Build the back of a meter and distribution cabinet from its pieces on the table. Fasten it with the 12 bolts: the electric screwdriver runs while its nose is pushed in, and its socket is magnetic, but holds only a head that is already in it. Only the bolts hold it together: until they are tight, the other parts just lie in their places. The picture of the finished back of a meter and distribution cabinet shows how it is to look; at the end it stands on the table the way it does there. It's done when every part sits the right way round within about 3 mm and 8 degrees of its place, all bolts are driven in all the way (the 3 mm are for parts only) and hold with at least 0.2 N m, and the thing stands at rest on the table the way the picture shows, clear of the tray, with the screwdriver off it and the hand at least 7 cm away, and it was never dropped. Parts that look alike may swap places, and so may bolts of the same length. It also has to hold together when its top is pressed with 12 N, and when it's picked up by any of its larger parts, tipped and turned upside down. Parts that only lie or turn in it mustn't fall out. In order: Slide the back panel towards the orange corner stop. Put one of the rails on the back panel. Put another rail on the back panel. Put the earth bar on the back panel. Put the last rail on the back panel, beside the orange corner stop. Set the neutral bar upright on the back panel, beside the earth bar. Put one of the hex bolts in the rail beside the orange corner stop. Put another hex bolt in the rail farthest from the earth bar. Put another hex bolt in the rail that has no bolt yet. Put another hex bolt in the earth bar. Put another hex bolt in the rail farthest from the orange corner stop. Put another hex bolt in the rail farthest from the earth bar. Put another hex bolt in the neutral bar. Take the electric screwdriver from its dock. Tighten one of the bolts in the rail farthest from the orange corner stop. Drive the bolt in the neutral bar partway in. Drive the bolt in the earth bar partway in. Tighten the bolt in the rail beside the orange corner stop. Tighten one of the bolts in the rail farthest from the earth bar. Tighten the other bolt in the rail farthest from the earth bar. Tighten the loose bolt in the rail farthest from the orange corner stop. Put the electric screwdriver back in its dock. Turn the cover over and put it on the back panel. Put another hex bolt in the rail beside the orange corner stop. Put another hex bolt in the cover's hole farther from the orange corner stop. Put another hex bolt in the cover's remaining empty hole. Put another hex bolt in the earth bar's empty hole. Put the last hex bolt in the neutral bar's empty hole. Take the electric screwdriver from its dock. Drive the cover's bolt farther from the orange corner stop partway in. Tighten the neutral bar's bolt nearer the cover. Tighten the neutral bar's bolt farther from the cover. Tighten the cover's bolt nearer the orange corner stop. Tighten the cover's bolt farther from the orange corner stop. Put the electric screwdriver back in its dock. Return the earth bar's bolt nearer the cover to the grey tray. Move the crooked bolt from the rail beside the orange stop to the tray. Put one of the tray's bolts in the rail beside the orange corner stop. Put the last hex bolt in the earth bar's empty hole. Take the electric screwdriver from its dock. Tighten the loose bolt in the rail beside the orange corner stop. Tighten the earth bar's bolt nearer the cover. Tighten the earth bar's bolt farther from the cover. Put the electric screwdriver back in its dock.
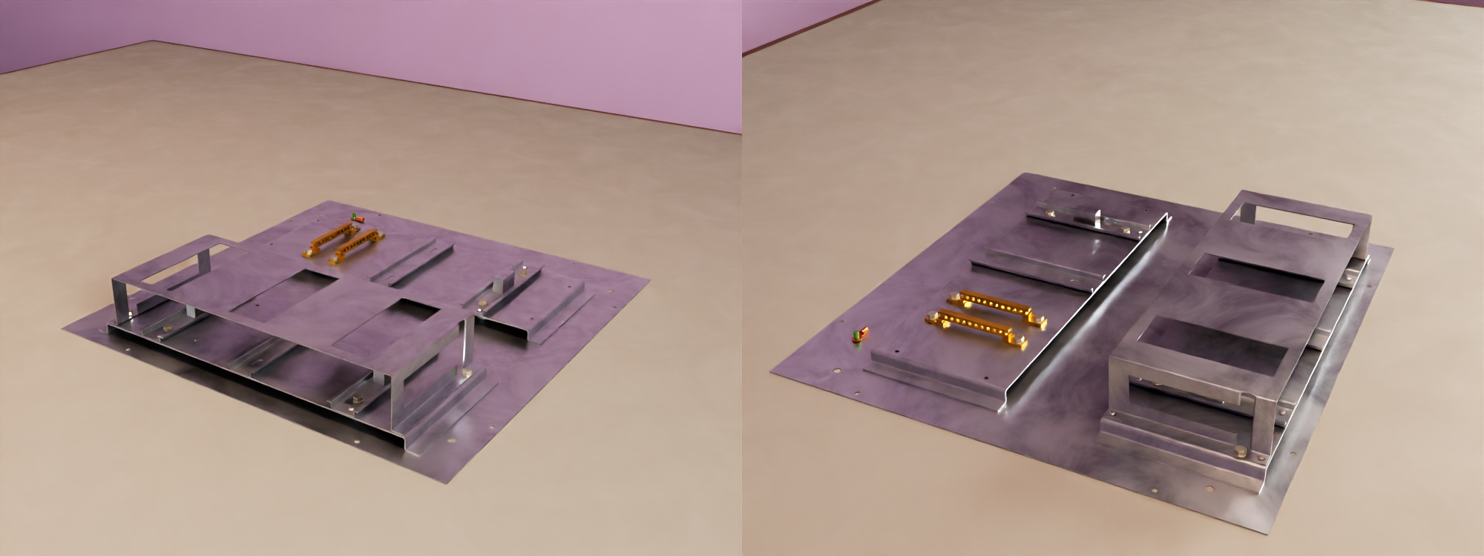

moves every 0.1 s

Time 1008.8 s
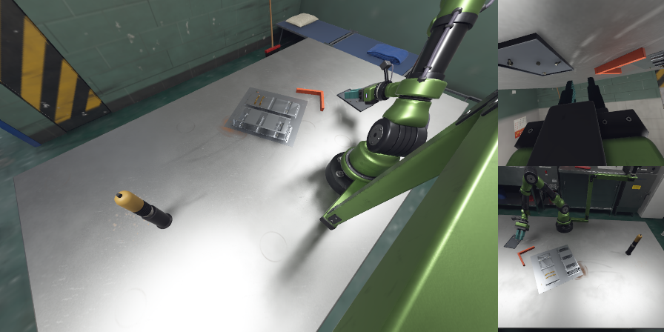C559 R616620421467557575409501459027e603516364

R536509510513532504500
R533509508512530503500e500522525
R528509505510525502500
R520508504508518501500
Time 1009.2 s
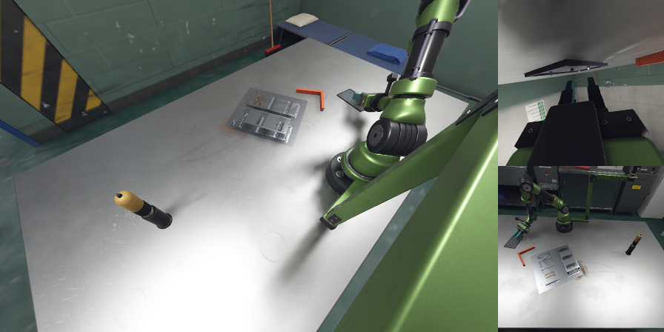C559 R629624424499543590400500499027e603525374

R512509502505511501500
R505509500502505500500
R501505500
hold
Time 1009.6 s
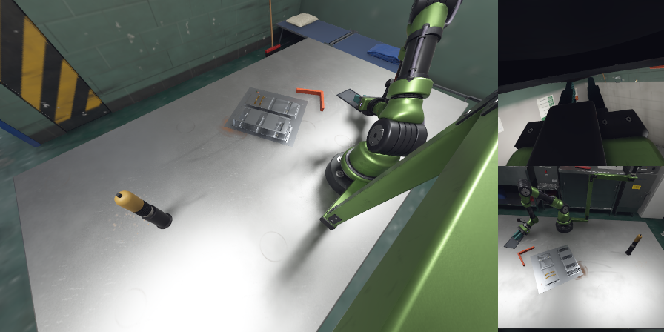C559 R632627424505540592400500506027e604530379

hold
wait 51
R500500500500499500492
R499502500500497501500
R499504500500496501500
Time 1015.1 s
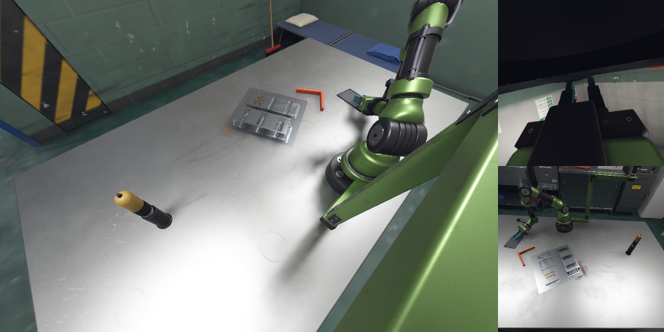C559 R631627424503540592400499504021e605531379

R499505501500497500495
R500505500e498507506
R500503500
hold
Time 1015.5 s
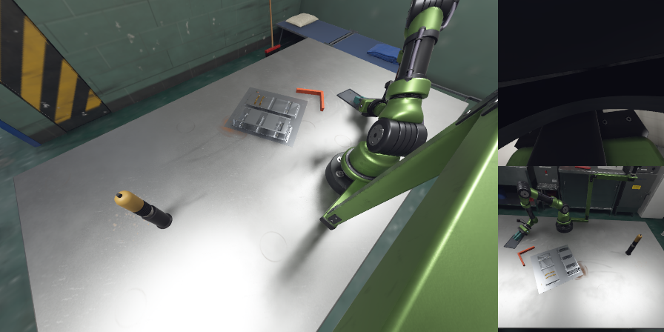C559 R631629425501540592400499501016e605533381

hold
R500501500500500500495
hold
hold
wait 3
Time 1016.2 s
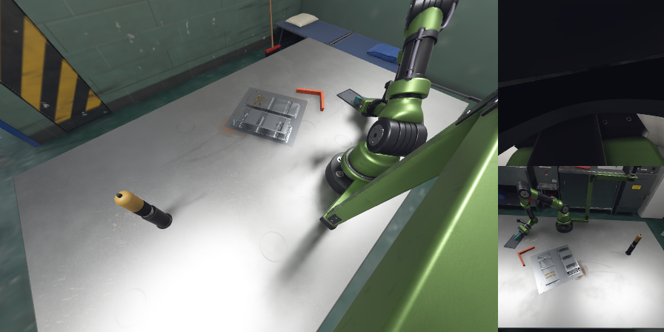C559 R631629425501539592400499501011e605533381

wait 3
R500501499499500500497
R500501499499500500508
hold
R499501500500500500497
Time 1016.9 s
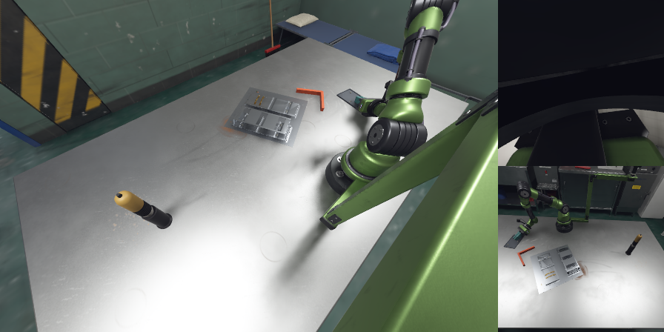C559 R631629425501540592400500501007e605533380

hold
hold
R500501500500500500497
hold
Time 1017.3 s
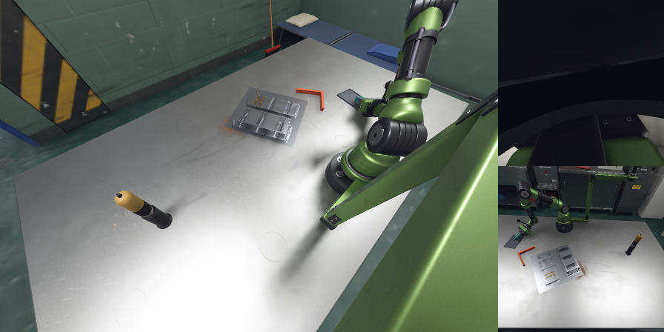C559 R631629425501539592400500501006e605533381

hold
hold
hold
hold
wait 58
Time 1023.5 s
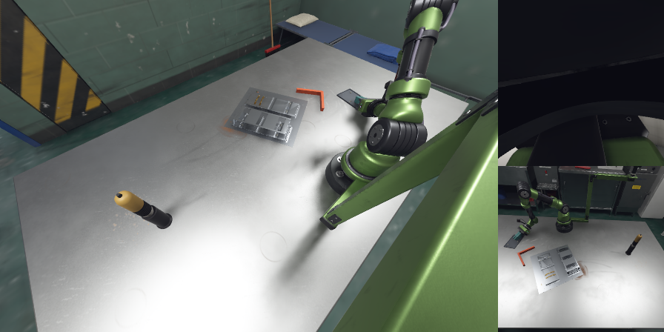C559 R631629425501539592400500501006e605533381

R500500500499500500497
R499496500
R497491499499499500500
R488487498495497500500
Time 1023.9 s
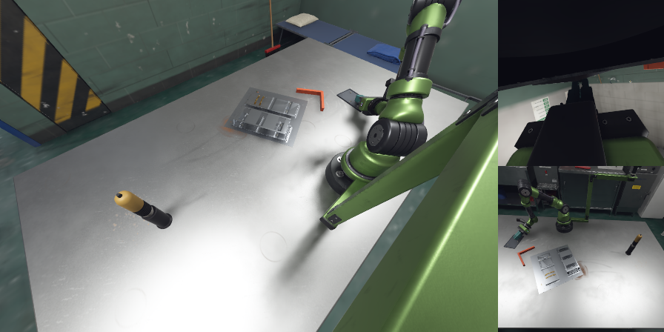C559 R630626424500542591400500500006e604531379

R476486496489495500500
R463485493484492499500
R454486489481490498500
R450488487480489498500
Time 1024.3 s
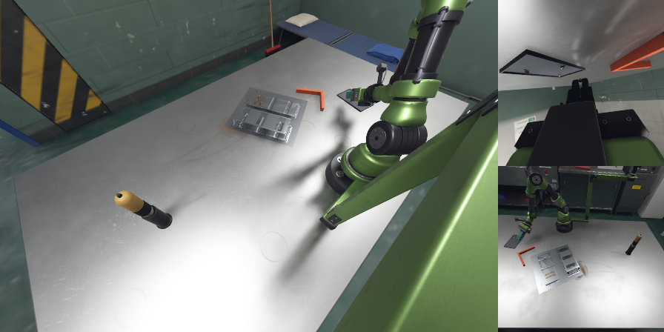C559 R612620420490563577401500487006e592515363

R449490487479489497500
R454492488481490496500
R462493490485491496500
R466495491487492497500
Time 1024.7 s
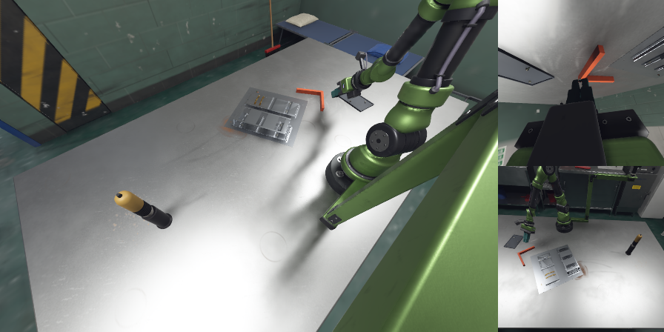C559 R593616416484581556404500472006e587505344

R468495492489493497500
R469495494490493497500
R470495494490493497500e485499493
R467495492490493496500
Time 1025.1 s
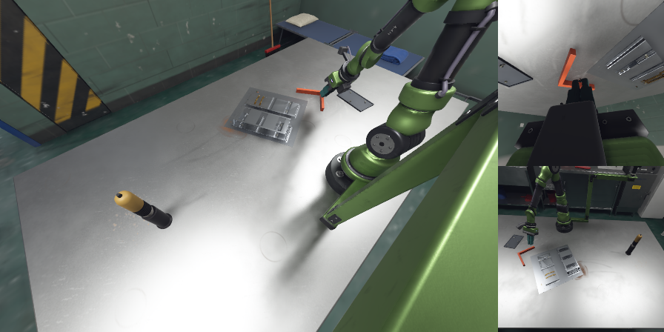C559 R579614413483589541408500462006e584504339

R459496489488492495500
R454496488487491494500
R451496488487489493500
R450496489488489493500
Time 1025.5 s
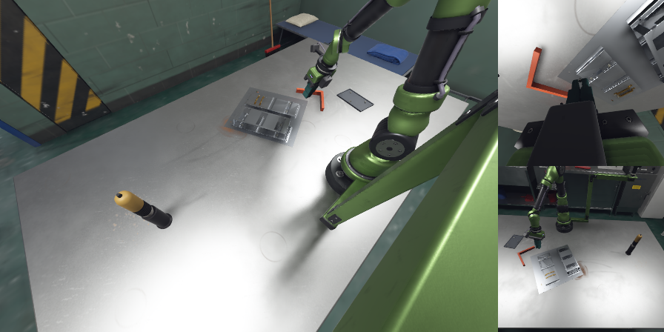C559 R561612408487596524414501450006e574505337

R449496488489489493500
R448497487490488494500
R449498488491488494500
R450499489492489493500
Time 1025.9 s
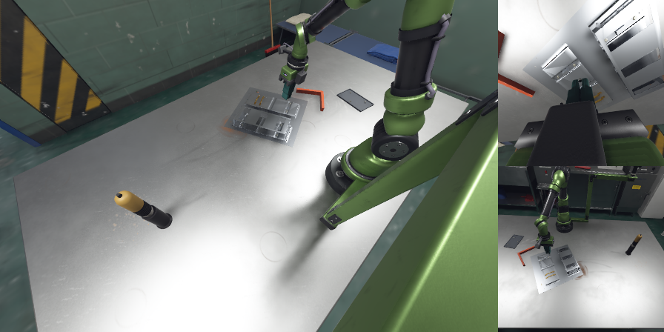C559 R536610402496600505425501434006e561509338

R450500488493489494500
R449501487493489494500
R449501488494488494500
R449500488495488495500
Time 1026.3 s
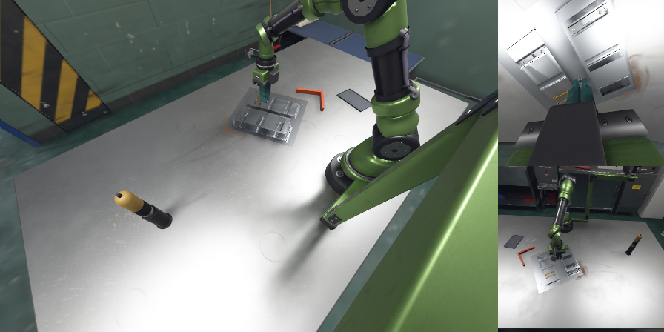C559 R513611397506600496438500421006e548517340

R449502489496489495500
R449504489497489495500
R450505489497489495500
R451508489497489496500
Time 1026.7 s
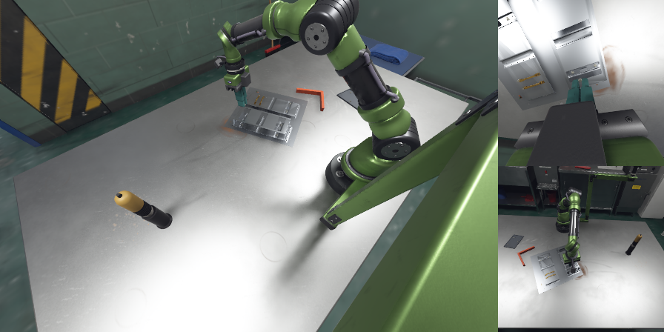C559 R490612392516598492452501412006e534529343

R452515488497489496500
R460522488498491497500
R481529491499495499500
R500530496
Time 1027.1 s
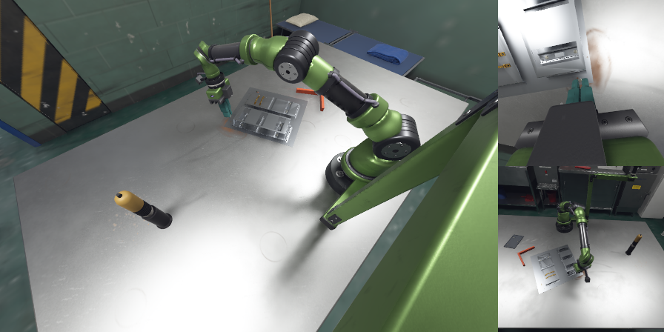C559 R478623387521597491462500407006e525546346

R508521497
R509510497
hold
R502500500
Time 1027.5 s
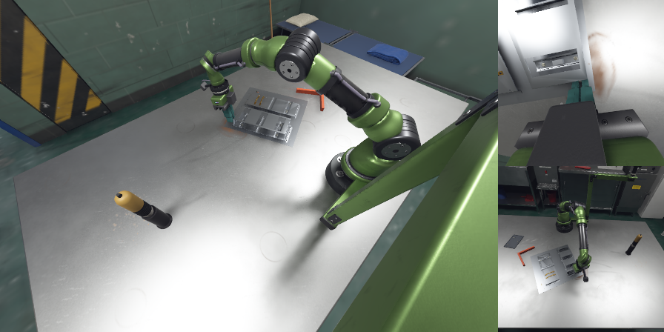C559 R481627387520598492462500407006e525544344

hold
hold
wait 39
R499502500
R499504501
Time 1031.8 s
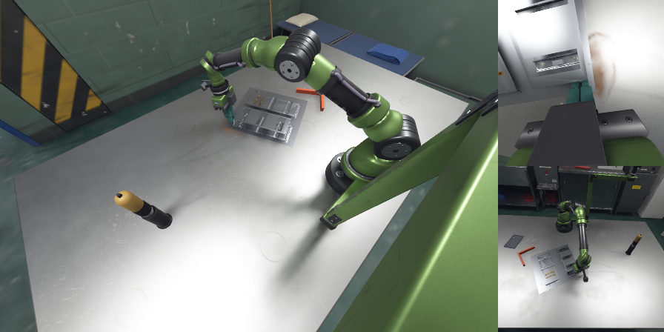C559 R481628387520598492462500407006e525544344

R500504501
R500503501
hold
hold
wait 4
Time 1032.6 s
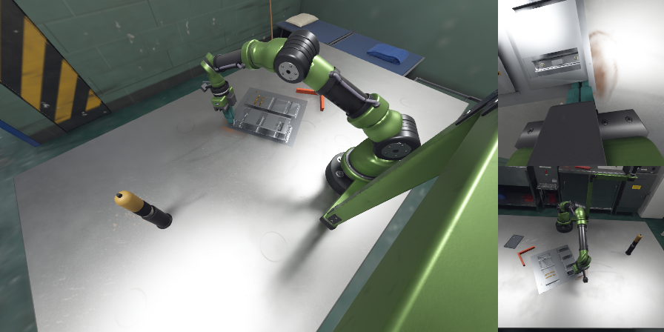C559 R481629387520598492462500407006e525545345

hold
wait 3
R500501500
R500502500
R501502499
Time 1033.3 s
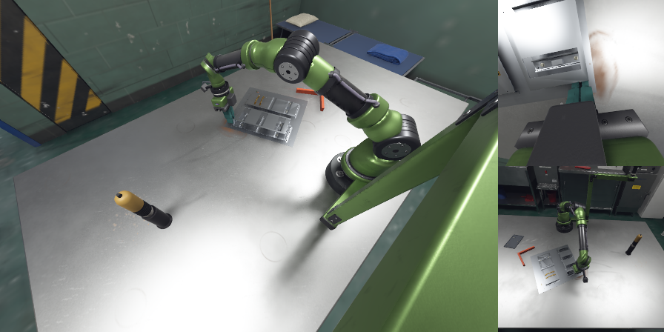C559 R481629387520598492462500407006e524545345

hold
R500500500501500500500
hold
hold
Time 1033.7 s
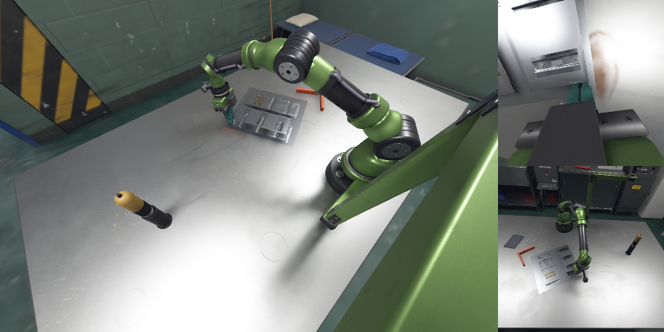C559 R481630387520598493462501407006e524545344

hold
R500501500
hold
R500501500
R500501500
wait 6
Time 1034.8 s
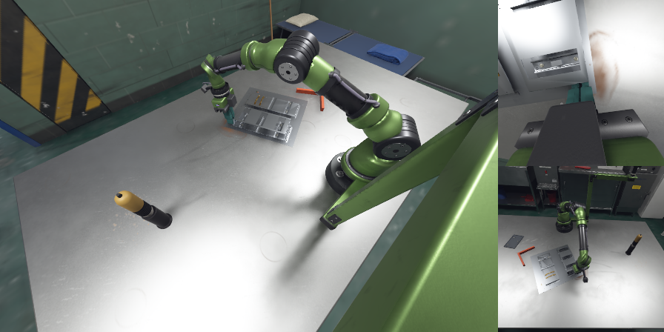C559 R481630387520598492462500407006e524545344

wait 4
R501501501
hold
R500501501
hold
hold
hold
R500502500
hold
hold
R501501500
hold
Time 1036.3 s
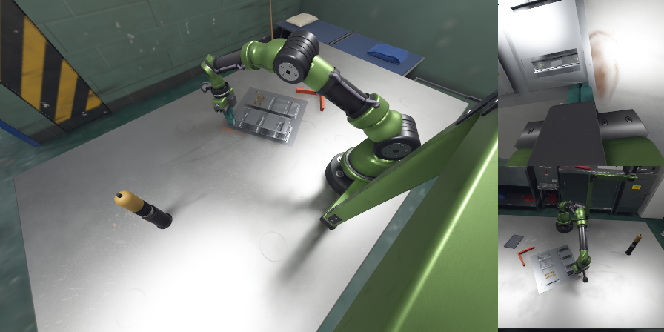C559 R481630387520598492462500407006e524545344

R500501500
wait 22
R500501500500499500510
hold
R500501500500500500500
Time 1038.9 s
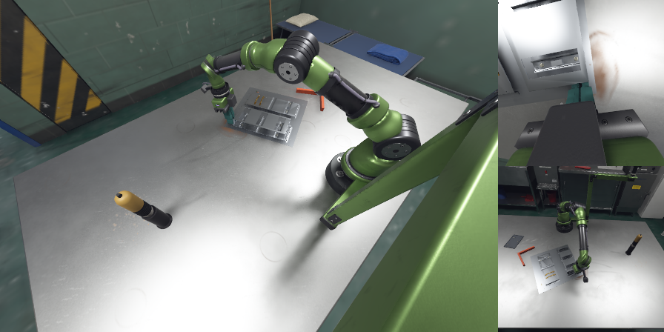C559 R481630387520598492463500407006e524545344

hold
hold
hold
R499499500
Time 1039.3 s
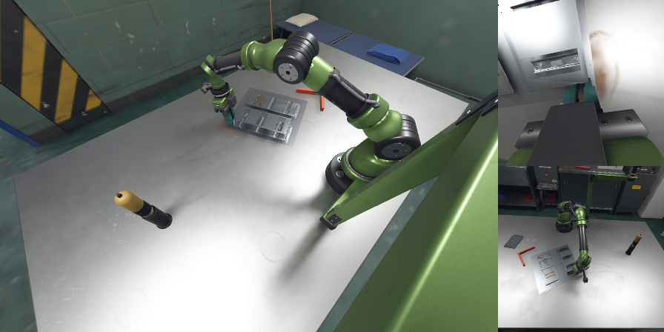C559 R481630387520598492463500407016e524545344

R499498501
R499497501
R498496501
R497495501500500500510
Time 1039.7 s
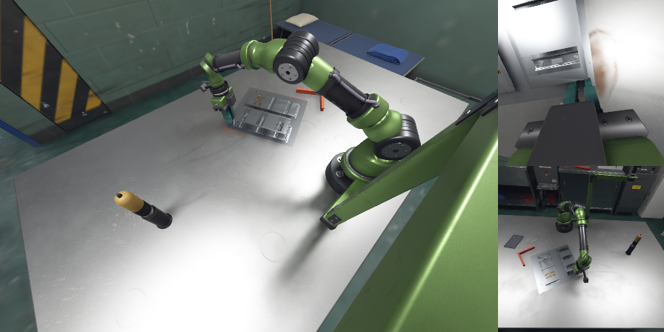C559 R480629387520598492463500407016e524545345

R499496501
hold
R500499500
hold
hold
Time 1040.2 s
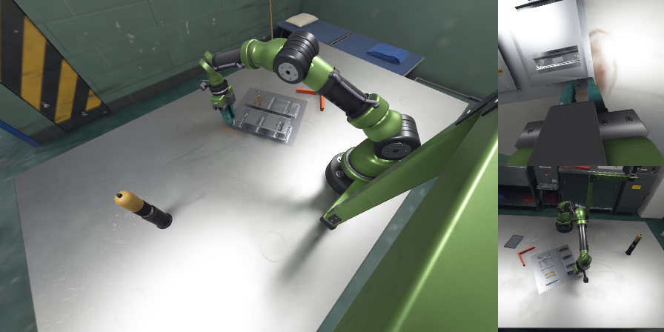C559 R480628387520598492463500407026e524545345

hold
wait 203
Re497503495
Re493506489
Re491509487
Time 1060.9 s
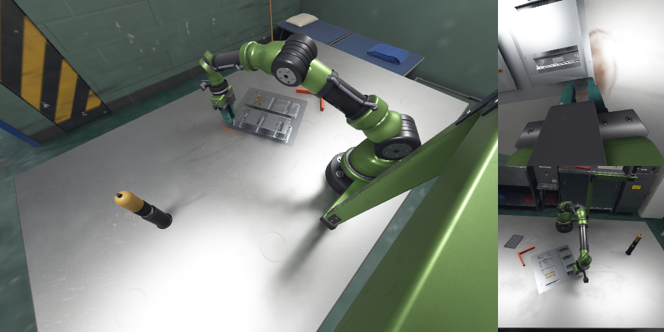C559 R480628387520598492463500407026e523547342

Re491510486
Re491511487
Re492512487
Re492514488
